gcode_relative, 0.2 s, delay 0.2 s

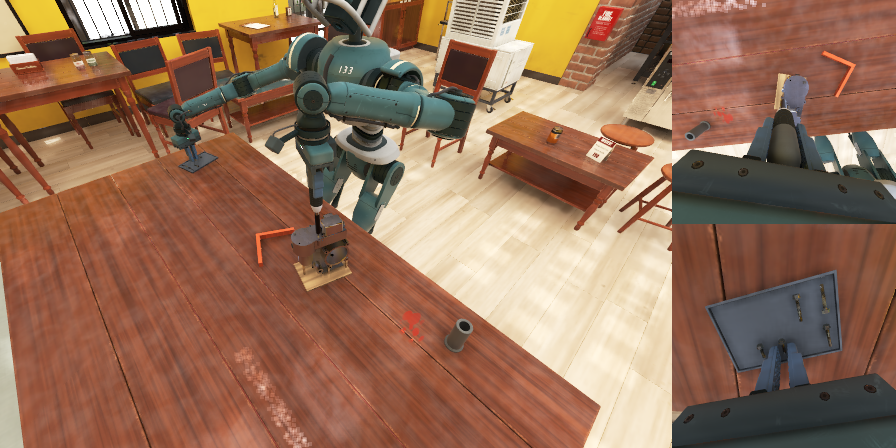R 491 -552 15, -1 0 -100, 96 27 0, 12. L 473 341 349, 1 0 -100, -34 -94 0, 30. Base. Camera 802 780 766, -48 -53 -70, -75 66 1

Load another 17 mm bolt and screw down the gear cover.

T1 G91 G1 X0.0 Y0.0 Z0.0 A0.0 B0.0 C0.0 S0.0
T2 G91 G1 X0.0 Y0.0 Z0.0 A0.0 B0.0 C0.0 S0.4
